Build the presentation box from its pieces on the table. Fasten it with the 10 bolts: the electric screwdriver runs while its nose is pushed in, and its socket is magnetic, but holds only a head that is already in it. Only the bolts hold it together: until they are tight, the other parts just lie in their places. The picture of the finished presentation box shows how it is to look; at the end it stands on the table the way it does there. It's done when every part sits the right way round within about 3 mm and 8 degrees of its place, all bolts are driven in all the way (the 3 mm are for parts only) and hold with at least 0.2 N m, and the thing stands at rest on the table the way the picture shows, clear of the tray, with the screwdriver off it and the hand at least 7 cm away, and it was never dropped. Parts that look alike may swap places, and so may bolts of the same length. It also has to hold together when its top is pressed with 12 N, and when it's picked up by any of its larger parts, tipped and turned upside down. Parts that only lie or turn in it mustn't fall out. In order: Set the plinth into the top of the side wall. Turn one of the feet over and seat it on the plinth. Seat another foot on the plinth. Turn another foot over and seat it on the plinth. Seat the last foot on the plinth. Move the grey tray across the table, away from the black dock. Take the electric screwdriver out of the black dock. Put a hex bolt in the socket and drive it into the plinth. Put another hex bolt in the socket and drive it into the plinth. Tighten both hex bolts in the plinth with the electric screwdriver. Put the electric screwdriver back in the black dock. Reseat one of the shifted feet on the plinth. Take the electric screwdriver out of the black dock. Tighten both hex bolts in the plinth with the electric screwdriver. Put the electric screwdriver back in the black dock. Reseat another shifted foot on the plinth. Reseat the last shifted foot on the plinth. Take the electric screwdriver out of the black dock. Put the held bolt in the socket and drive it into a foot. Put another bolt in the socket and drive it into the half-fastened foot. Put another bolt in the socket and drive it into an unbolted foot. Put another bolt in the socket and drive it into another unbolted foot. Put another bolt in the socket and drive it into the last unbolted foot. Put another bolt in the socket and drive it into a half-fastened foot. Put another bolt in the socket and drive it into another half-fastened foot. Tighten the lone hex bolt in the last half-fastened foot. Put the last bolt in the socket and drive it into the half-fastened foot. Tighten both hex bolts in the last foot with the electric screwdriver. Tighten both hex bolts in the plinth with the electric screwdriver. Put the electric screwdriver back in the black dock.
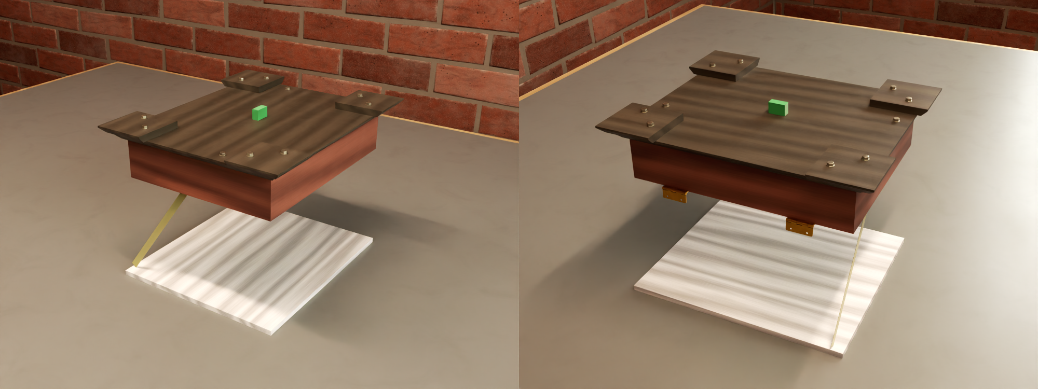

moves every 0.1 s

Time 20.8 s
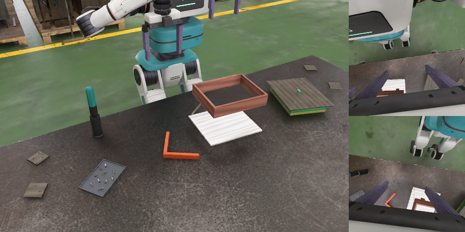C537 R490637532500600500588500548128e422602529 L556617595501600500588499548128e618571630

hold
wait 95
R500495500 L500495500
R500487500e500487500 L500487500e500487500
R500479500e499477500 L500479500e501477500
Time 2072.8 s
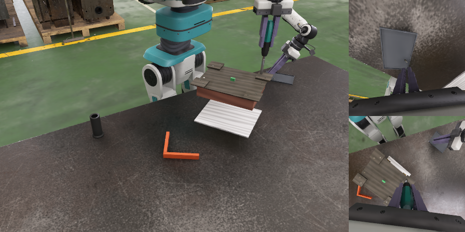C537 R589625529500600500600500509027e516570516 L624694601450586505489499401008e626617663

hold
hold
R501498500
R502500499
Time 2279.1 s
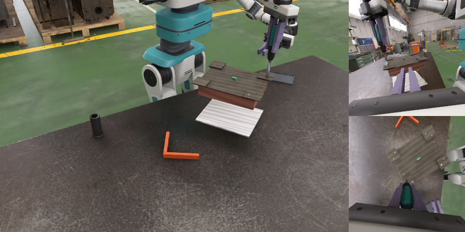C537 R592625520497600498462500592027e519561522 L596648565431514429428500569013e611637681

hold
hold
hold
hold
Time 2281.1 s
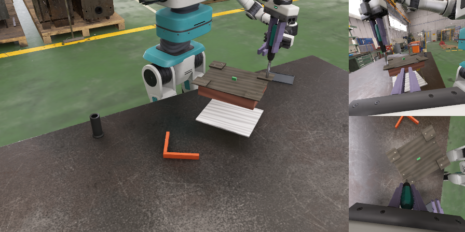C537 R592625520497600498462500592027e520561522 L596648565431514429428500569013e611637681

hold
hold
hold
hold
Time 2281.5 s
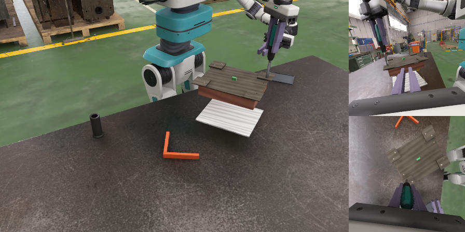C537 R592625520497600498462500592027e520561522 L596648565431514429428500569013e611637681

hold
hold
hold
hold
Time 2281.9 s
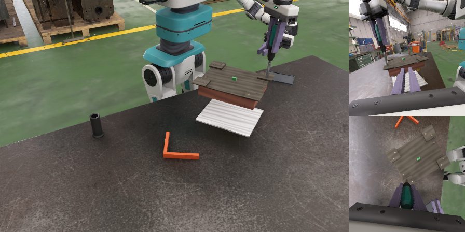C537 R592625520497600498462500592026e520561522 L596648565431514429428500569013e611637681

hold
hold
hold
hold
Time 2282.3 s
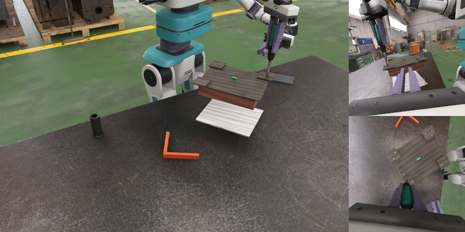C537 R592625520497600498462500592027e520561522 L596648565431514429428500569013e611637681

hold
hold
hold
hold
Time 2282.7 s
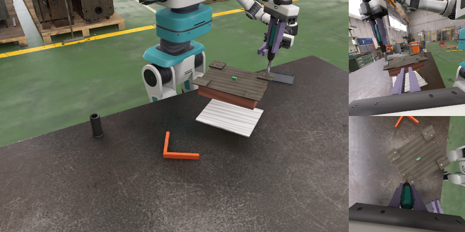C537 R592625520497600498462500592027e520561522 L596648565431514429428500569013e611637681

hold
hold
hold
hold
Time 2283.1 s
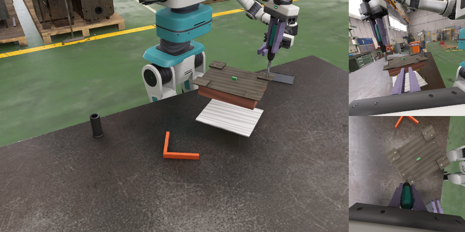C537 R592625520496600498462500592027e520561522 L596648565431514429428500569013e611637681

hold
hold
hold
hold
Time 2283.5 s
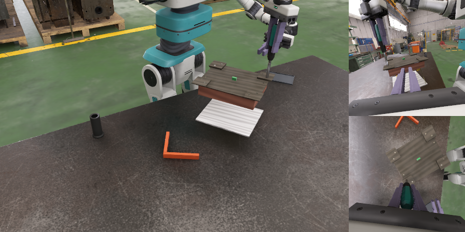C537 R592625520497600498462500592027e519561522 L596648565431514429428500569013e611637681

hold
hold
hold
hold
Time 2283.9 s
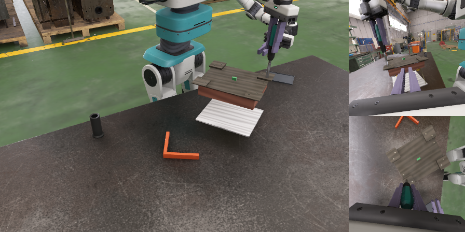C537 R592625520497600498462500592026e520561522 L596648565431514429428500569013e611637681

hold
hold
hold
hold
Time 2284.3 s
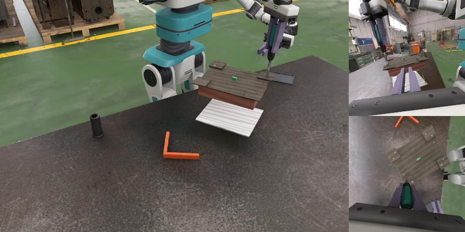C537 R592625520496600498462500592027e520561522 L596648565431514429428500569013e611637681

hold
hold
hold
hold
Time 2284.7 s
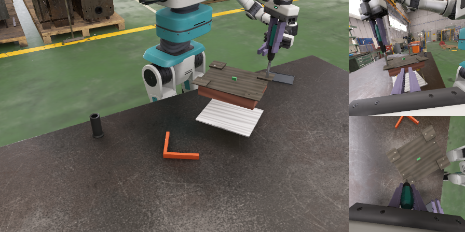C537 R592625520496600498462500592027e520561522 L596648565431514429428500569013e611637681

hold
hold
hold
hold
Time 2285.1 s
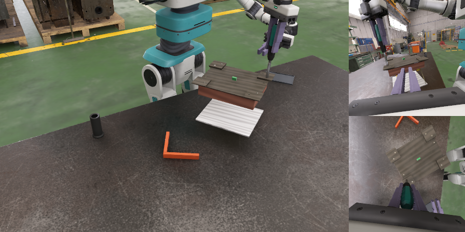C537 R592625520497600499462500592027e520561522 L596648565431514429428500569013e611637682

hold
hold
hold
hold
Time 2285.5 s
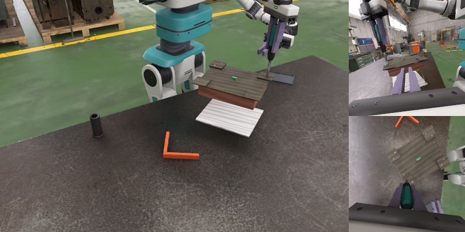C537 R592625520497600498462500592027e520561522 L596648565431514429428500569013e611637681

hold
hold
hold
hold
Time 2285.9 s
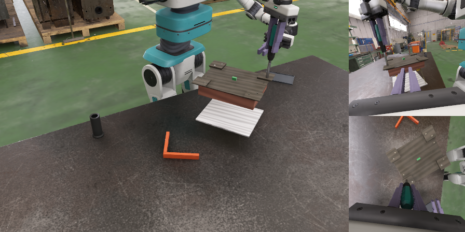C537 R592625520497600498462501592027e519561522 L596648565431514429428500569013e611637681

hold
hold
hold
hold
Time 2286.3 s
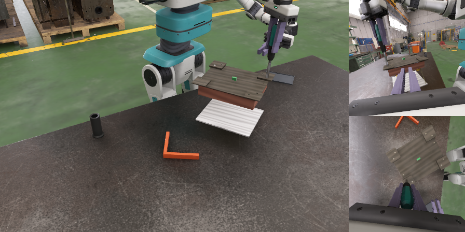C537 R592625520496600498462500592027e520561522 L596648565431514429428500569013e611637681

hold
R500501500
R500500500
hold
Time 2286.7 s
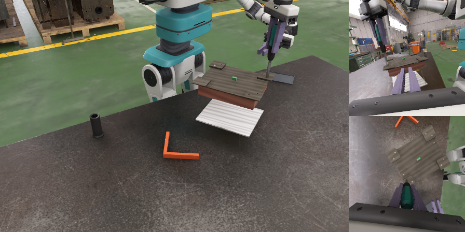C537 R592625520496600499462500592027e520561522 L596648565431514429428500569013e611637681

hold
hold
hold
hold
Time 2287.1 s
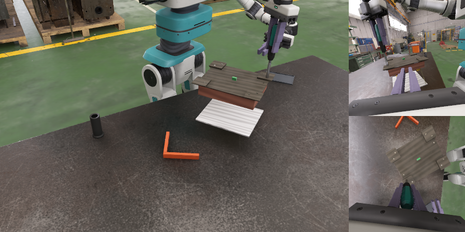C537 R592625520496600498462501592026e520561523 L596648565431514429428500569013e611637681

hold
hold
hold
hold
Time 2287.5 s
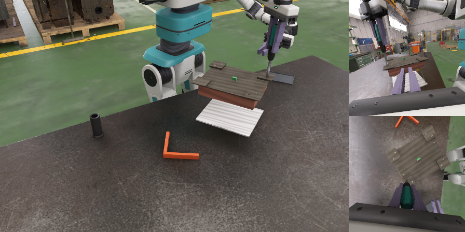C537 R592625520497600498462500592027e520561522 L596648565431514429428500569013e611637681

hold
hold
hold
hold
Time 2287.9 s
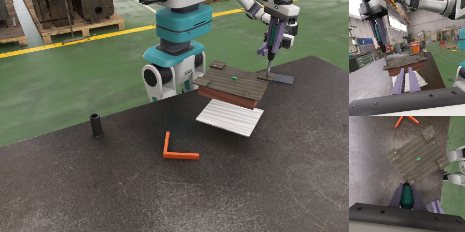C537 R592625520496600498462500592027e520561523 L596648565431514429428500569013e611637682

R499501500
hold
R499500500
hold
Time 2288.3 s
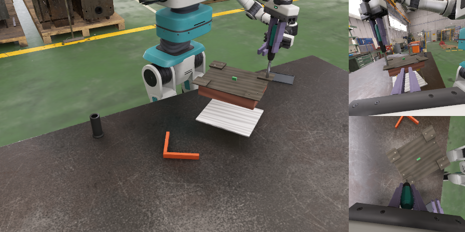C537 R592625520497600498462500592027e520561522 L596648565431514429428500569013e611637682

hold
hold
hold
hold
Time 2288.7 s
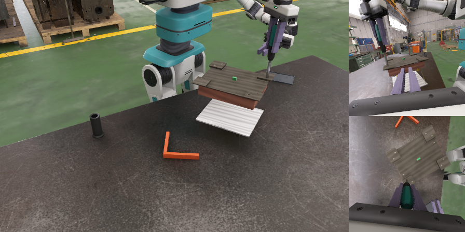C537 R592625520497600498462500592027e519561522 L596648565431514429428500569013e611637681

hold
hold
hold
hold
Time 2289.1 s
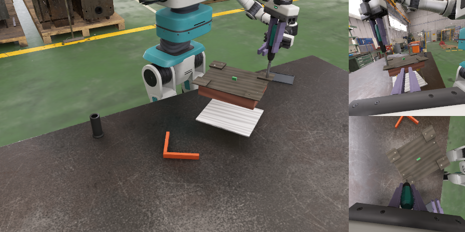C537 R592625520496600498462500592027e520561522 L596648565431514429428500569013e611637681

hold
hold
hold
hold
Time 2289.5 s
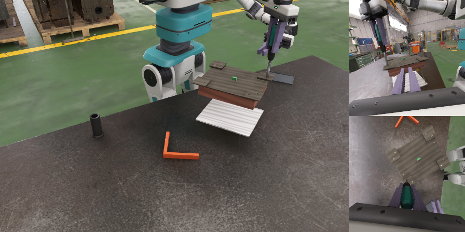C537 R592625520497600498462500592027e520561522 L596648565431514429428500569013e611637681

hold
hold
hold
hold
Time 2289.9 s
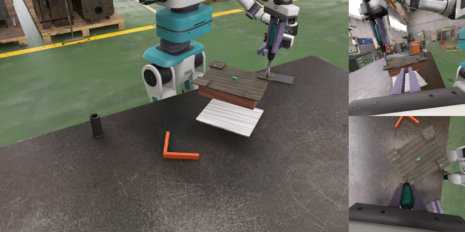C537 R592625520497600498462500592027e519561522 L596648565431514429428500569013e611637681

hold
hold
hold
hold
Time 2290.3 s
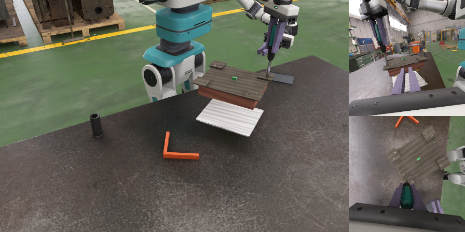C537 R592625520497600498462500592027e519561522 L596648565431514429428500569013e611637681

hold
hold
hold
hold
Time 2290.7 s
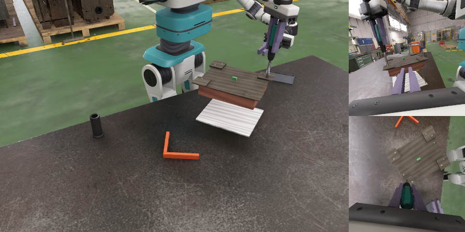C537 R592625520497600498462501592027e520561522 L596648565431514429428500569013e611637681

hold
hold
hold
hold
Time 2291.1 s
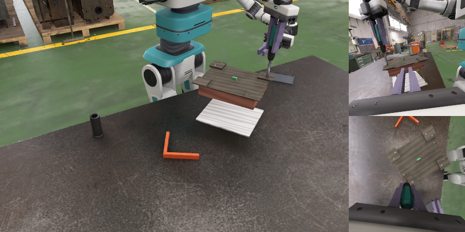C537 R592625520497600499462500592027e519561522 L596648565431514429428500569013e611637681

hold
hold
hold
hold
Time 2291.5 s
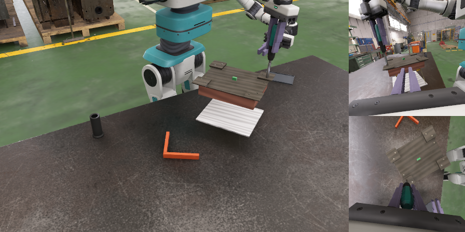C537 R592625520497600498462501592027e519561522 L596648565431514429428500569013e611637681

hold
hold
hold
hold
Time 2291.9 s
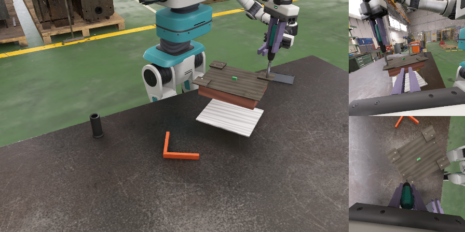C537 R592625520497600498462500592027e519561522 L596648565431514429428500569013e611637681

hold
hold
hold
hold
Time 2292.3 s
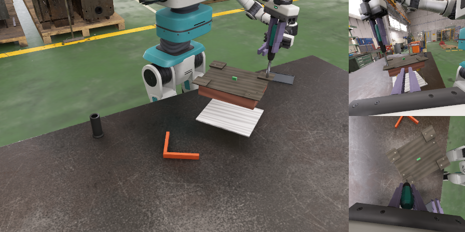C537 R592625520497600499462500592027e520561522 L596648565431514429428500569013e611637682

hold
hold
hold
hold
